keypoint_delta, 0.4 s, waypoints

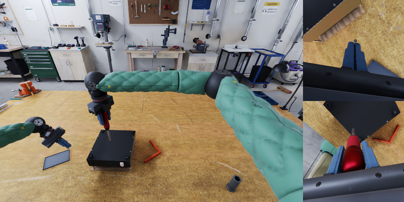R -230 439 501, 0 100 -1, 51 0 86, 35. L -502 661 519, 58 81 0, -62 44 -66, 2. Camera 1577, 0 54 84, 100 -1 0

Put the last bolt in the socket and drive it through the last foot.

R488520504503499510493499493 L566503495568438499550444501
